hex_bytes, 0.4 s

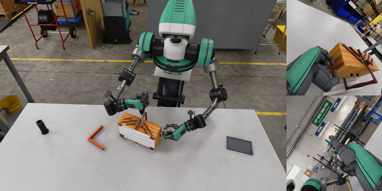R 24 662 732, 71 -22 67, 66 -13 -74, 0, tips 67 95 80, 22 33 68, 5 30 59, -11 28 54, -27 34 66. L 109 939 687, -83 35 44, 40 -17 90, 5, tips 18 -33 106, 18 -61 108, 7 -44 74, -10 -40 66, -21 -39 59. Base. Camera 1053, -1 69 73, 100 1 0

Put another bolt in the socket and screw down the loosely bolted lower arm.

7E47FB7F9800800800FFF800800800800800800800800800800800800800800800800800800800800800F41800800800800800800800800800800800800800800800800800800
